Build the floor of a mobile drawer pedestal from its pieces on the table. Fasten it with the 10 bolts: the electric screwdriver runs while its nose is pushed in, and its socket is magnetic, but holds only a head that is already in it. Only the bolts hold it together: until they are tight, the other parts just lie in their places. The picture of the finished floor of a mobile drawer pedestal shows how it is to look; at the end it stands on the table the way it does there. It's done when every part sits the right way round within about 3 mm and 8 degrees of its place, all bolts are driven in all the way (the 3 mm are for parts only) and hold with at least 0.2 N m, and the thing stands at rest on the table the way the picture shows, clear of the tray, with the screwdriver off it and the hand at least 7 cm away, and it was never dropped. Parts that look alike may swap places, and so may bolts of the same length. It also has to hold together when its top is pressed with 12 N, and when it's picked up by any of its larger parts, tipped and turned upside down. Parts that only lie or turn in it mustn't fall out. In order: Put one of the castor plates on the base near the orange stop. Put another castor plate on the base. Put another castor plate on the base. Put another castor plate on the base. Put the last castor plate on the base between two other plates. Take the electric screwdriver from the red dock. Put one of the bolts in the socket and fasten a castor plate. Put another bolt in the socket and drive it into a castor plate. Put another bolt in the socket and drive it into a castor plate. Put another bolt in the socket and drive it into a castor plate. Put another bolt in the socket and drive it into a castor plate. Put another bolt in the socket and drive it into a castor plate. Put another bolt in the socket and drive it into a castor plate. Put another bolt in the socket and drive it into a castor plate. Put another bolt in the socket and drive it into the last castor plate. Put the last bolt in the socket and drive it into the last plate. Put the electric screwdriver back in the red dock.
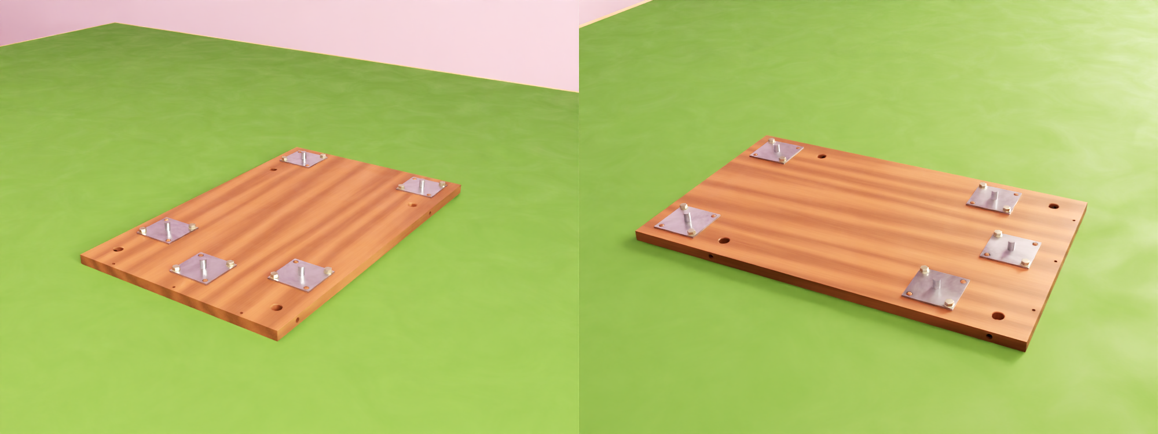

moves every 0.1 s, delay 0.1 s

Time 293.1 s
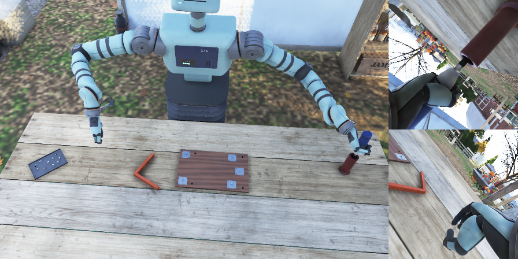C551 R400756447502600496507496400005t515527590i515552592m506537562e368712536 L674740417592506460540491591000t529447586i517468565m505468564e628733527

L498462500t499491495m500495481
L499463499t499490495m500495480
L500468499
L500477500i501495480
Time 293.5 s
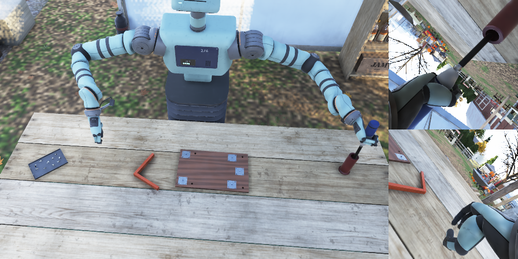C551 R400756447502600496507496400005t515527590i515552592m506537562e368712536 L674725417592506460540491591000t529448587i517468564m504469563e633721528

L500485501t498489493
Lt498488493m501495480
L500496502t498488492i500495480
Lt498487492i500495479m500494479
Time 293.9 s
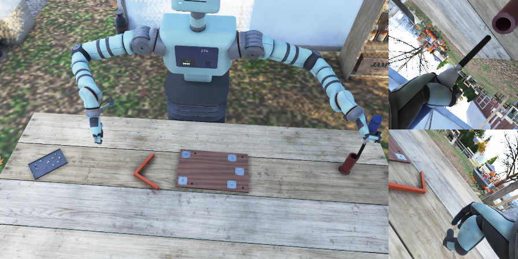C551 R400756446502600496507496400005t515527590i515552592m506537562e368712536 L674720416592505460540492591000t530448587i517469564m505470562e634717528

Lt498487491m500494479
Lt497486491i500495478
Lt497486490m500494479
Lm500494478
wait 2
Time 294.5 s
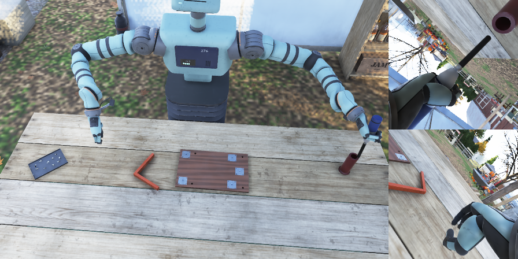C551 R400756446502600496507496400005t515527590i515552592m506537562e368712536 L674720416592505460540493591000t529447586i517469563m504470562e634717528

hold
hold
Lt498487490
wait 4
Lt498488492
Lm501494478
hold
Lt498488492
hold
hold
hold
Lt498488493m500494478
hold
hold
hold
Li499494479
hold
Lt497488492
hold
hold
hold
Lt498488492i500494479
hold
hold
Li501495479
hold
hold
hold
Lt498488492
hold
hold
hold
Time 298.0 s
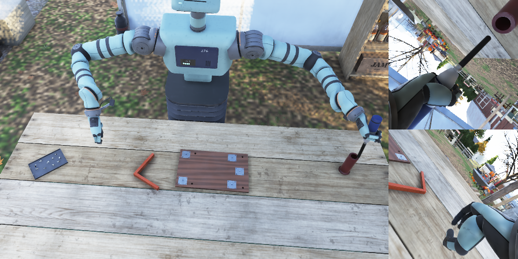C551 R400756446502600496507496400005t515527590i515552592m506537562e368712536 L674720416592505460540493591000t529448587i517469563m505471562e634717528

hold
hold
hold
hold
hold
hold
hold
hold
hold
Li500494479
hold
Lt498489493
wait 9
Lt499489493
B500499500
B500494500
B500486500
B500477501
B501468501
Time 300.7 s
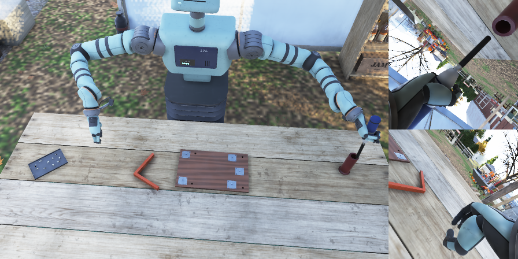C551 R396756447502600496507496400005t515527590i515552592m506537562e362712536 L671721417592505460540493591000t530448587i517469563m505471561e628717529

B501460500
B500453501
B500447501
B501443501
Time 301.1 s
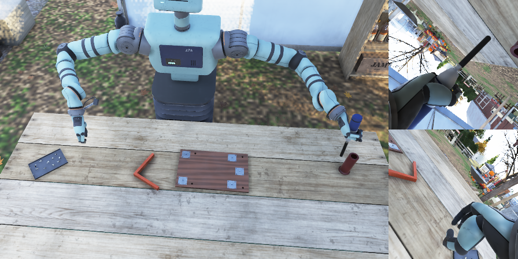C551 R380756448502600496507496400005t515527590i515552592m506537562e348712537 L655720418592505461540492592000t530448587i517469563m505471561e614717530

B501438501
B501434501
B501433501
B501433501
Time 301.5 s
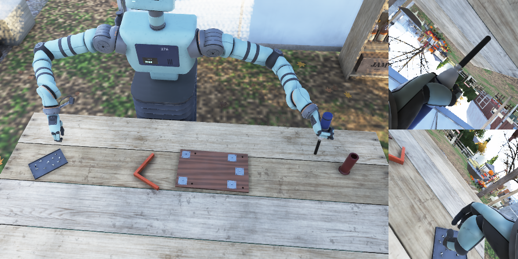C551 R353756449502600496507496400005t515527590i515552592m506537562e321712539 L628720421592505461539493592000t530448587i517469563m505471561e587717533

B501433502
B501435502
B501438501
B500442501
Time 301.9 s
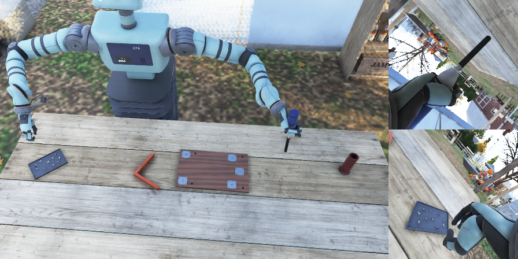C551 R323756451503600496508496400005t515527590i515552592m506537562e291712540 L598720424592505461539493592000t530448587i517469563m505471561e557717535

B500447501
B501454501
B501461500
B500469500
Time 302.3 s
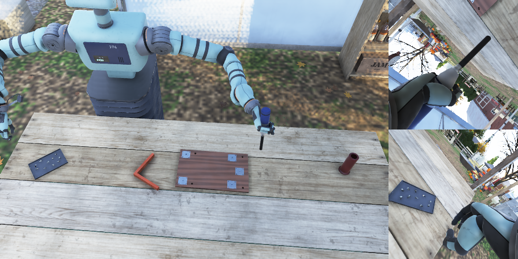C551 R299757452503600496508496400005t515527590i515552592m506537562e267712541 L574719426592505462539493592000t530448587i517469563m505471561e533717538

B500477501
B500486501
B500494500
hold
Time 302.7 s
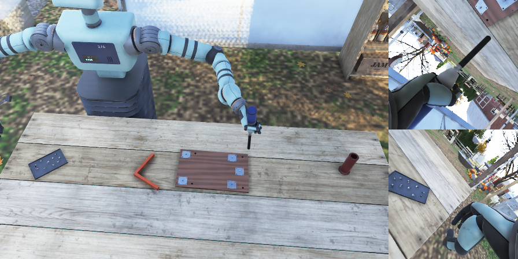C551 R289757453503600496508496400005t515527590i515552592m506537562e257712542 L564720427592505462538492592000t530448587i517469563m505471561e523717538

hold
hold
hold
hold
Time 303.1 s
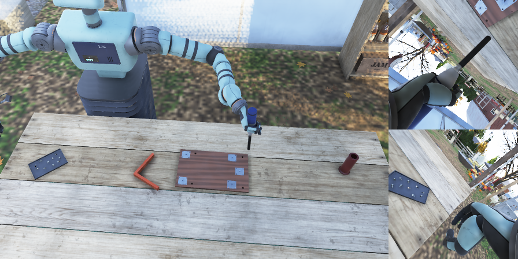C551 R290756453502600496508496400005t515527590i515552592m506537562e256712542 L564720427592505462539493592000t530448587i517469563m505471561e522717538

hold
hold
hold
hold
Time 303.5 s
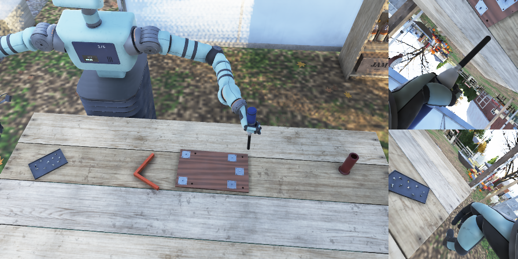C551 R289756453503600496508496400005t515527590i515552592m506537562e256712542 L564720427592505462539493592000t530448587i517469563m505471561e522717538

hold
hold
Li499494479
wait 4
Li500494479
hold
hold
hold
Li501494479
hold
hold
hold
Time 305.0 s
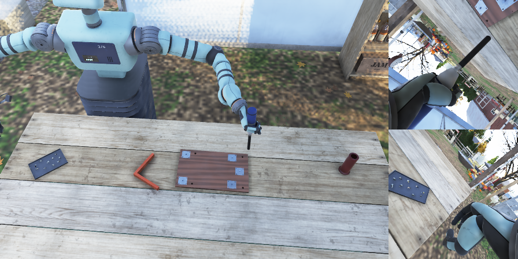C551 R289756453503600496508496400005t515527590i515552592m506537562e256712542 L564720427592505462539493592000t530448587i517469563m505471561e522717538

hold
Lt499489493
hold
hold
hold
hold
hold
Li500494479
Lt498489493
hold
hold
hold
hold
hold
Lt497489493
Li499494479
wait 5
Li500494479m500493479
hold
hold
hold
Li501494479
hold
hold
hold
R501499498500499500500
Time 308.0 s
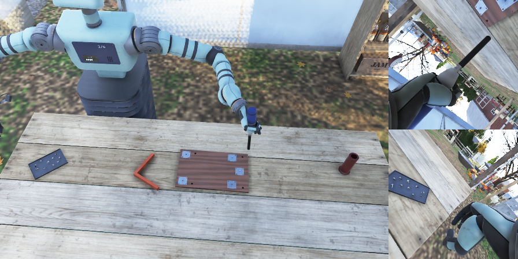C551 R289756453503600496508496400005t515527590i515552592m506537562e256712542 L564720427592505462539493592000t530448587i517469563m504471561e522717538

R505499492500496500500
R512500484500491500500
R521501473500486500500
R528503467499482500500
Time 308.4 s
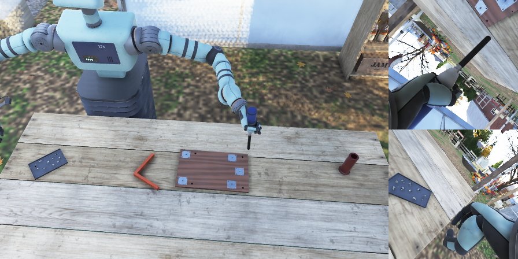C551 R293757447503600497518496402005t515527590i515552592m506537562e257714537 L564720427592505462538493592000t530448587i517469563m504471561e522717538

R533505466499479499500
R537507468500478499500
R539509472499478500500e526522459
R542509478499478500500 Lt499489493
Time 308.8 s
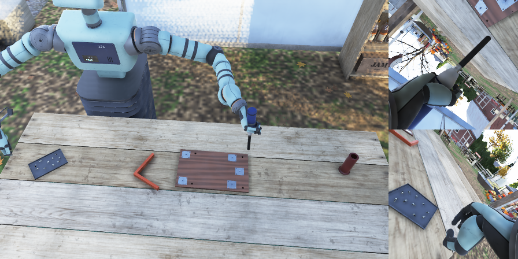C551 R307760432504600498548497412005t515527590i515552592m506537562e264722518 L564720427592505462538493592000t530448587i517469563m504471561e522717538

R545508485499478500500
R546507492499479499500 Li500494479
R547504496499481499500
R541502498500484500500
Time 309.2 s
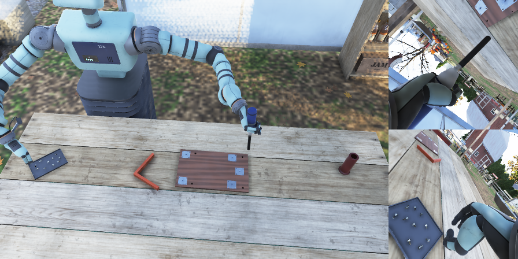C551 R327764425505600499574496433005t515527590i515552592m506537562e276729503 L564720427592505462538493592000t531448587i517469563m504471561e522717539

R529500499500488500500
R517498500500493500500 Lt498489493
R507498501
hold
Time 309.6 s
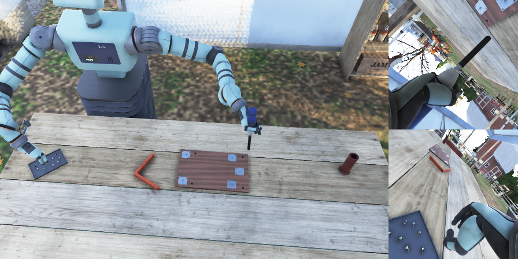C551 R338765424504600500584497445005t515527590i515552592m506537562e283730495 L564720427592505462539493592000t531448587i517469563m504471561e522717539

hold
hold
hold
hold
hold
hold
Lt497489493
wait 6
Lt498489493
hold
hold
hold
hold
hold
Lm501493479
Li499494479
hold
hold
hold
Lt499489493
Li500494479
hold
hold
hold
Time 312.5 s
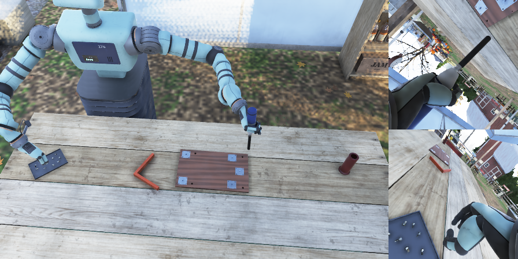C551 R338765424504600500584496445005t515527590i515552592m506537562e283730495 L564720427592505462539493592000t531448587i517469563m505471561e522717539

Lm500493479
Li501494479
Lt498489493
hold
hold
hold
hold
hold
hold
hold
hold
Li500494479
hold
hold
Lt497489493
hold
hold
hold
hold
hold
hold
Lt498489493m500493479
hold
hold
hold
hold
hold
hold
hold
hold
hold
hold
Li499494479
hold
Lt499489493
hold
hold
Li500494479
hold
Lt498489493
hold
Li501494479
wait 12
Li500494479
Lt497489493
hold
hold
hold
hold
Lt498489493
hold
hold
hold
hold
hold
hold
hold
hold
hold
hold
Lt499489493
hold
hold
hold
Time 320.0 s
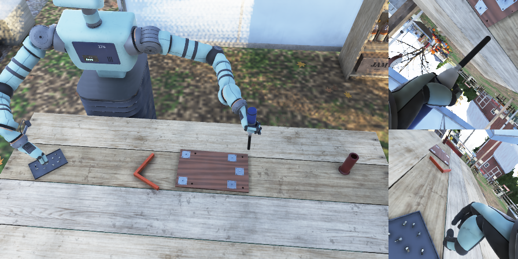C551 R338765424504600500584496445005t515527590i515552592m506537562e283730495 L564720427592505462539493592000t530448587i517469563m505471561e522717539

hold
hold
Lt498489493
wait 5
Lm501493479
hold
hold
hold
Lt497489493
hold
hold
hold
Lm500493479
hold
hold
L497497500
L491497495500503500500t498489493
L480496485500507501500
L467494475501511501500
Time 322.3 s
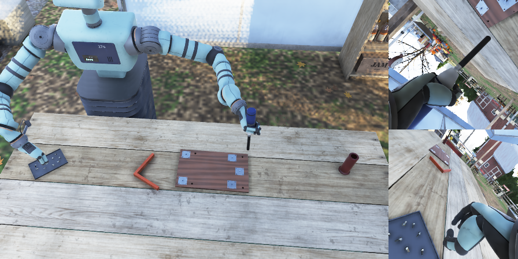C551 R338765424504600500584496445005t515527590i515552592m506537562e283730495 L563720426592505460540493591000t530448587i517469563m505471561e522717538

L454492467501516501500e504482480
L442490463501519501500e505476475
L434487462501522501500
L429485465502524501500e502467470
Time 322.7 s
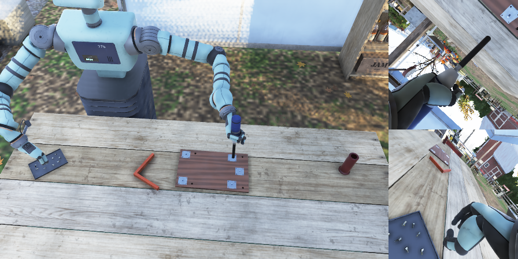C551 R338765424504600500584497445005t515527590i515552592m506537562e283730495 L543718411581506442559492581000t530447587i517469563m505471561e524711530

L427482470502524501500e500462471
L431484477502523501500i500494479e497465472
L436484484501522500500m500493479
R499498502 L441484490501521500500e494472478
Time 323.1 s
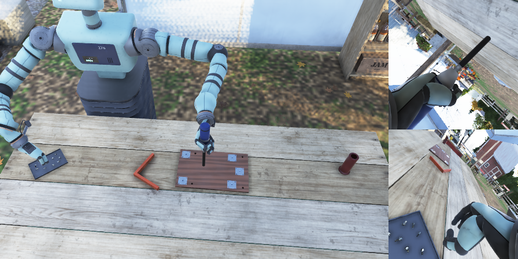C551 R338765424504600500584497445005t515527590i515552592m506537562e283731495 L511713396557507418582491556000t530447587i517469563m505471561e523699517

Re502504500 L445487493502519501500
L448486496502518500500
L451490498502518500500
L452486501501518500500t499489493
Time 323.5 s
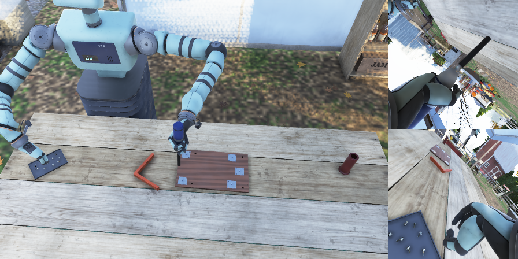C551 R338765425504600500584497445005t515527590i515552592m506537562e283731495 L485708392532508406594489531000t530447587i516469563m504472561e521690508

L451487505501518500500
L445487509501520500500e490482482
Re502501499 L434487514502525500500i500494479e489487478
L421487521503531499500e487495475
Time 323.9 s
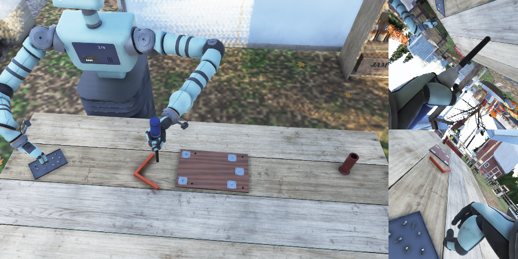C551 R338765424504600500584496445005t515527590i515552592m506537562e283732495 L462703393506508400599489505000t531447587i516469563m504472560e517683501

Re503496501 L409486534502537498500
L410496547502541497500m500492481e484512468
Re503497500 L423496554501540498500
L444506553501534498500e486515478
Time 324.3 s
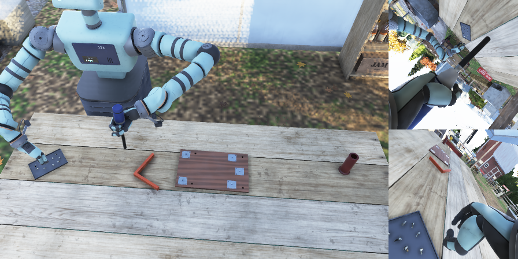C551 R338764424504600500584496445005t515527590i515552592m506537562e283731494 L424699408455511411588486454000t531447587i516470563m504472560e512682490

L462503548500528498500t498490493
L477509540501522498500
L487505527501515499500i501494479e495501492
L494502513501508499500
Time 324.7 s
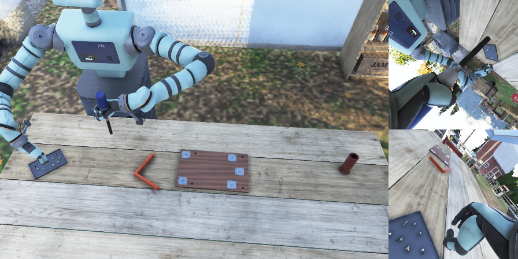C551 R338765425504600500584496445005t515527590i515552592m506537562e283731495 L404703431422513439559484421000t531446586i516470563m504473560e508686484

Lm501491482
L499497503
Lt497490494
hold
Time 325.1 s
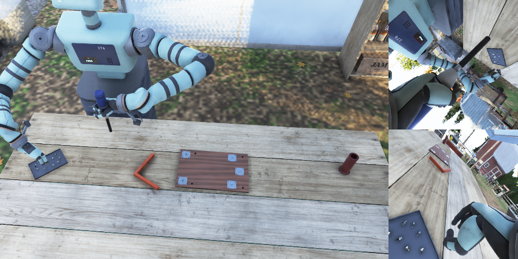C551 R338765424504600500584496445005t515527590i515552592m506537562e283731495 L403704432419514443555484418000t531446586i517470563m505472560e507686484

hold
Lm500491483
hold
hold
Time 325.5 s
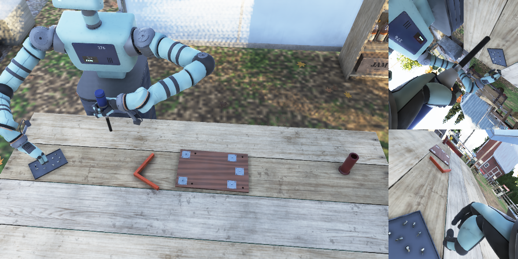C551 R338765424504600500584496445005t515527590i515552592m506537562e283731495 L403704433419514443555484418000t530447586i517470563m505472560e507686484

hold
L500498501500500499500
L500498501
hold
Lm501491484
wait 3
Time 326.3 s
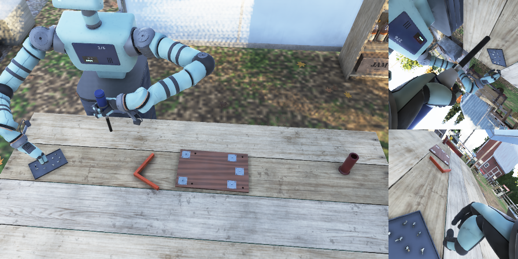C551 R338765424504600500584496445005t515527590i515552592m506537562e283731495 L403704433419514443555484418000t530446586i517470563m505472561e507686484

Lm500491484
hold
hold
Lt498490493
hold
hold
hold
hold
hold
hold
hold
hold
hold
hold
hold
hold
hold
hold
Lm500491485
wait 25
Lm501491484
hold
hold
hold
hold
hold
Lm500491484
hold
hold
hold
hold
hold
hold
hold
R497501501499499500500
R494505501499498500500
R490510502500494500500 Lt499490494
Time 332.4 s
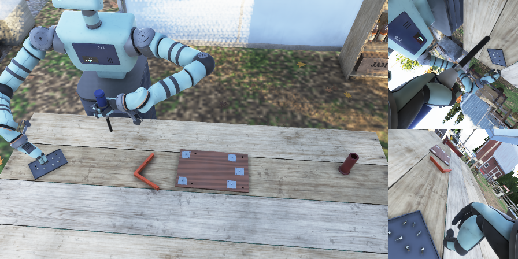C551 R338765424504600500584496446005t515527590i515552592m506537562e283732495 L403704433419514443555484418000t530446586i517470563m505472561e507686484

R486514503500491500500
R483517503500488500500
R482518503500486500500
R481518503500487500500
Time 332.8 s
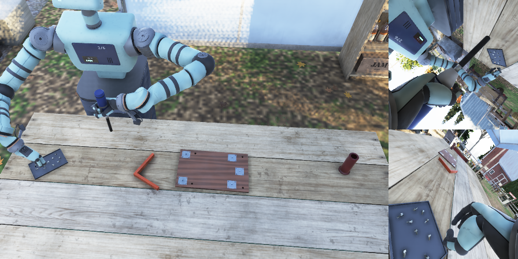C551 R331772425505600500590496457005t515527590i515552592m506537562e283733497 L403704433419514443555484418000t531447586i517470563m505472561e507686484

R481517503500488500500
R484513502500491500500
R488508501500495500500
R494504501 Li500494479
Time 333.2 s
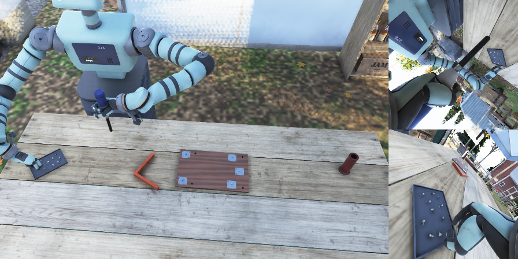C551 R322780425505600501597495475005t515527590i515552592m506537562e284735497 L403704433419514443555484418000t531447587i517470563m505472561e507686484

R498500501500499501500 Lt497490493
hold
hold
hold
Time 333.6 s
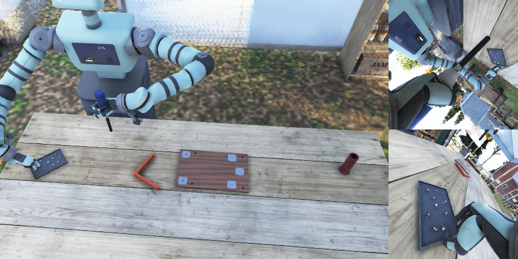C551 R321781425504600501597496477005t515527590i515552592m506537562e284735496 L403704433419514443555484418000t530446586i516470563m505472561e507686484

Lm500491484
hold
hold
Li501494479
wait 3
R500499502t500499500i500501500
R500501504
R501503506500501500500
R501505506
R501506505
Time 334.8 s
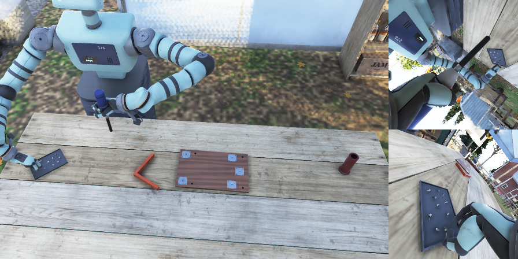C551 R321782426504600501597496476006t515526590i515553592m506537562e284736498 L403704433419514443555484418000t530446586i517470563m504472561e507686484

R500506503
R500505502
R500503501
R499501501
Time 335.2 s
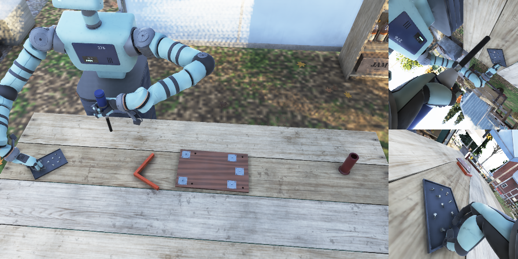C551 R322786427504600501597496476006t515526590i515553592m506537562e284737499 L403704433419514443555484418000t530446586i517470563m504472561e507686484

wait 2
R500499501
hold
Rt500501500i500499500
Rt500505500i500495500
hold
Ri500496500
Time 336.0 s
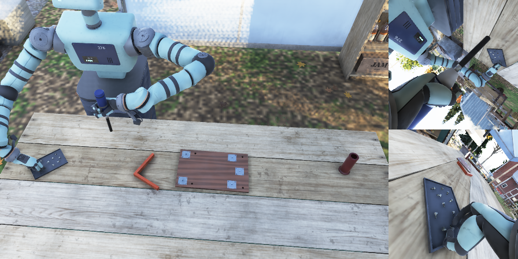C551 R322786427504600502597496476004t515527590i515551591m506537562e284738499 L403704433419514443555484418000t530446586i517470563m504472561e507686484

Rt500503500i500496500
Ri500496500
Rt500503500i500496500
Rt500500499i500500499
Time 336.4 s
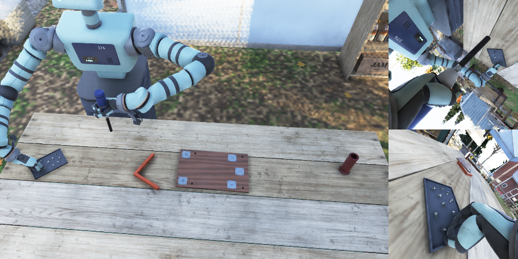C551 R322786427504600501597496476000t515531591i516546591m506537562e284737499 L403704433419514443555484418000t530446586i517470563m504472561e507686484

Rm500500498
Rt500501499i500499499
Ri500498500m500500497
hold
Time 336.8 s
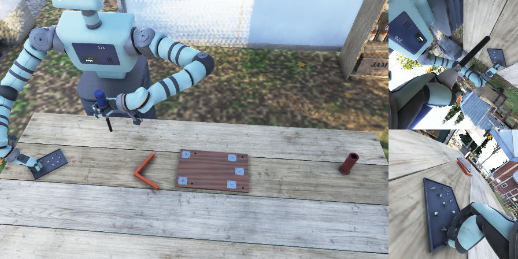C551 R321786427504600502597496476000t514532590i516545590m506537561e284738499 L403704433419514443555484418000t530446586i517470563m504472561e507686484

hold
hold
hold
hold
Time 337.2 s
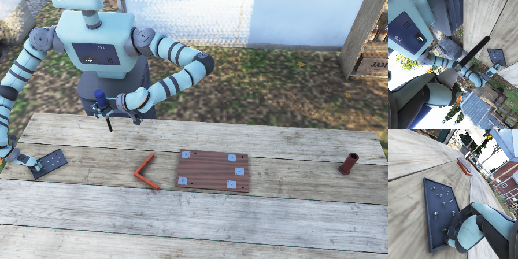C551 R322786427504600501597496476000t515533590i516544591m506537559e284738499 L403704433419514443555484418000t530446586i517470563m504472561e507686484

hold
hold
hold
hold
hold
hold
Lm501491484
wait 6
Lm500491484
hold
hold
hold
Li500494479
hold
Lt497490494
R500498502499500500500t500502499i500498499m500500499
R500497502498500500500m500500498
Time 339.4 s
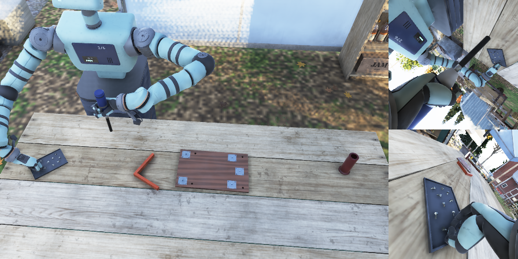C551 R322786427504600501597496476000t515533590i516544591m506537559e284738499 L403704433419514443555484418000t530446586i516470563m505472561e507686484

R500496502496500501500
R500495502495500501500 Li501494479
R500493502492500502500
R501491502489500502500m500500499
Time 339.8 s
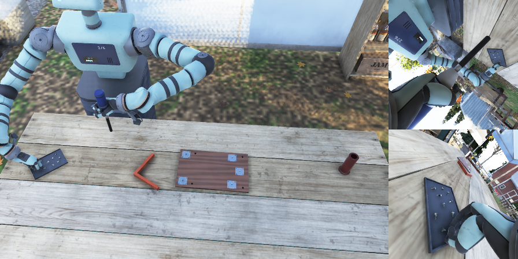C551 R321785427503600495597496476000t514533590i516544591m506537557e283738501 L403704433419514443555484418000t530446586i516470563m505472561e507686484

R501491503488500503500
R501490504486500503500
R504488504485500503500
R507487504486499503500 Lt498490494
